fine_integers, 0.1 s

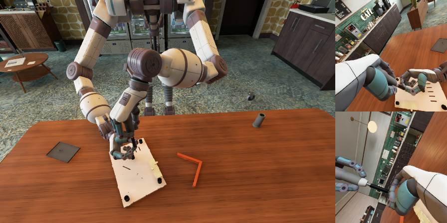R 738 -85 928, 26 94 21, 97 -25 -6, 0, tips 25 50 134, 29 66 135, 9 56 79. L 740 -86 1054, 0 8 -100, -76 65 5, 17, tips 24 -38 152, 35 -80 154, 9 -70 152. Base. Camera 1112 38 1487, -73 3 -68, 5 100 -2
73804,-8497,92760,-12388,-8850,-14648,0,2529,5031,13353,2899,6609,13500,905,5554,7913,73975,-8569,105398,-13013,28214,1129,1696,2377,-3803,15230,3470,-8029,15436,851,-7050,15151,0,0,0

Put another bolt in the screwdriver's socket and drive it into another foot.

73768,-8499,92763,-12394,-8850,-14643,0,2749,5829,12951,2937,5820,13006,901,5539,7989,73880,-8563,105391,-15334,27091,1169,247,2605,-6964,13984,3101,-6236,14890,794,-5973,14577,-12,0,1
